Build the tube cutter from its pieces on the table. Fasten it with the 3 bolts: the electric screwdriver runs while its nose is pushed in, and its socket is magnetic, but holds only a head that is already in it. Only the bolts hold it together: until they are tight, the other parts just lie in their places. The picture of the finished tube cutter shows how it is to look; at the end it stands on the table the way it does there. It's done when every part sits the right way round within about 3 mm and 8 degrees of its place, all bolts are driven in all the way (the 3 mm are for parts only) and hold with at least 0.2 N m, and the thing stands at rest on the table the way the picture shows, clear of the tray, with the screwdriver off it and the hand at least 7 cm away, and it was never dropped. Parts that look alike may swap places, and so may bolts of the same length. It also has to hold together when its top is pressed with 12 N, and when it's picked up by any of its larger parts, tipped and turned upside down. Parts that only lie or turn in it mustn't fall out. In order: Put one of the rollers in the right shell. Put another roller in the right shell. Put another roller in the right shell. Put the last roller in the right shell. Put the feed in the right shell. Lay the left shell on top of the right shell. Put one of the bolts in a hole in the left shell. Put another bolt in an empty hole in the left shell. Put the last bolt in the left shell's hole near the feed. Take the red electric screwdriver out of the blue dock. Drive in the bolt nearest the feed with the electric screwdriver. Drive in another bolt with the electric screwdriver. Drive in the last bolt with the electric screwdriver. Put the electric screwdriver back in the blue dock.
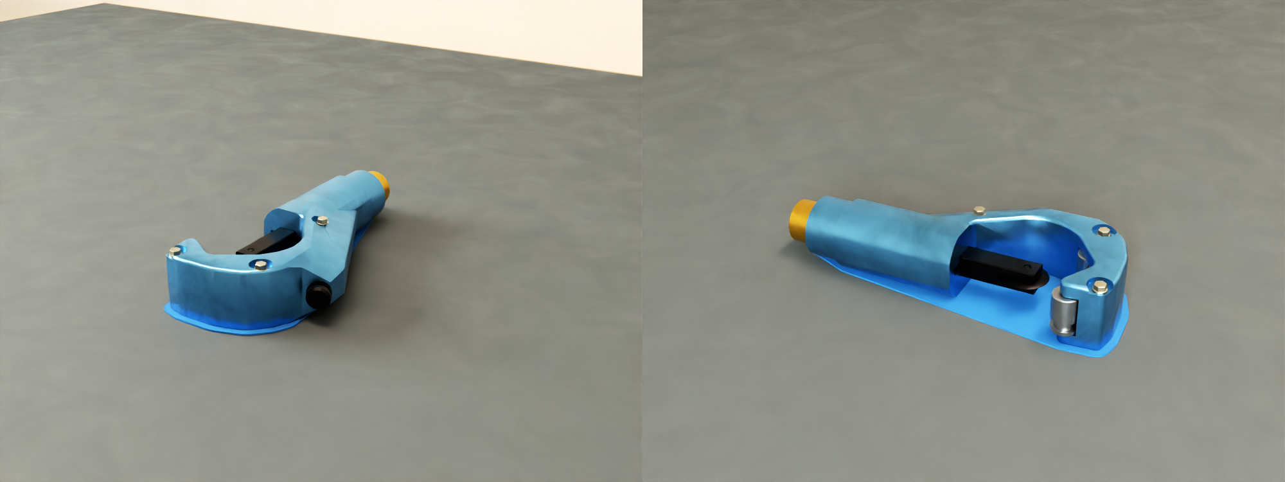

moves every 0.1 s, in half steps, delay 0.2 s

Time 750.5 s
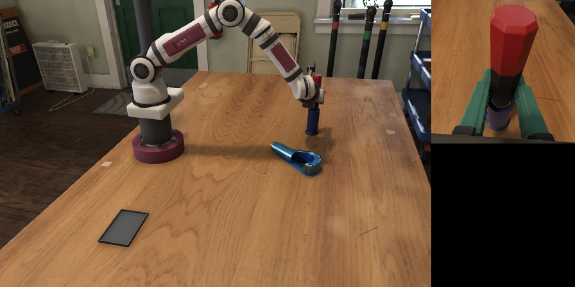C530 R583623523540551576589500454028

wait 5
R501500502500500500515
R501500502500500500514
hold
hold
R499500498
R496498493
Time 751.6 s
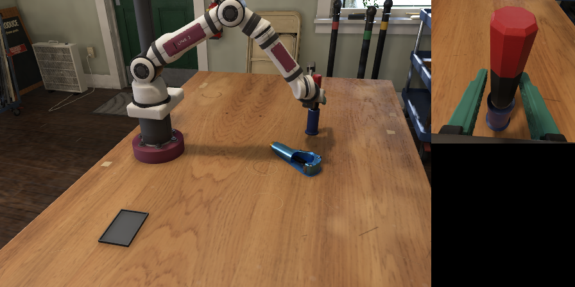C530 R583623523540551576589500454043

R495492487
R492488482
R487484475
R483480468
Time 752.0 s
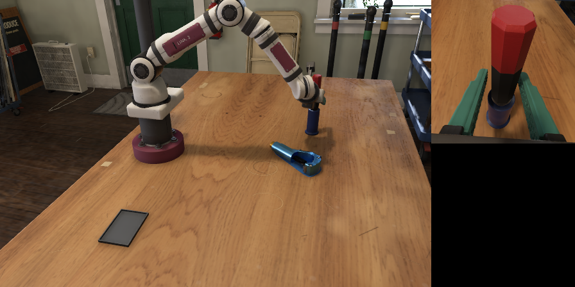C530 R583623521540551576589500454042

R482478466
R484482470
R487486475
R490490483
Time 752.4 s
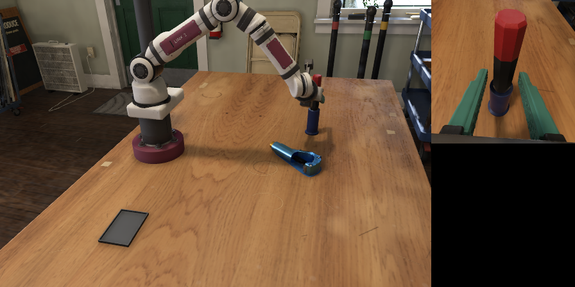C530 R579618515540551576589499454042

R495494491
hold
hold
R500500500
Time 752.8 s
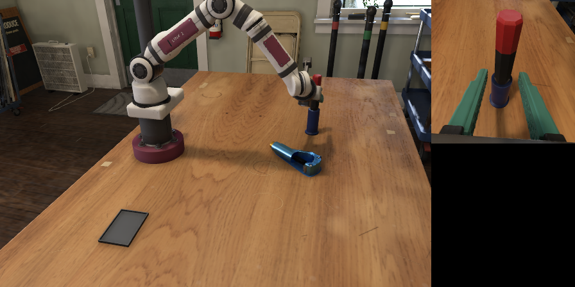C530 R577616511540551576589500454042

hold
hold
hold
hold
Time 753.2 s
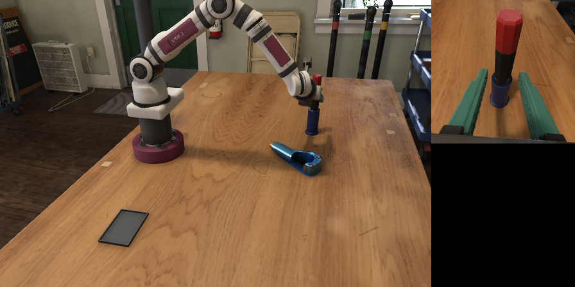C530 R577616511540551576589500454042

hold
hold
hold
hold
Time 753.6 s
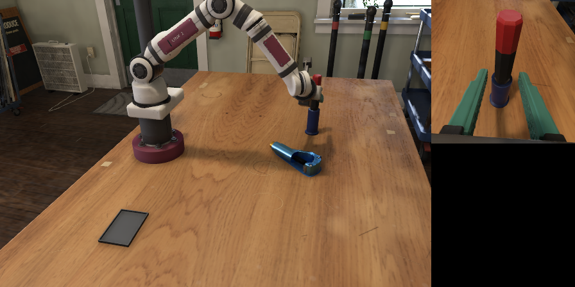C530 R577616511540551576589500454042

done
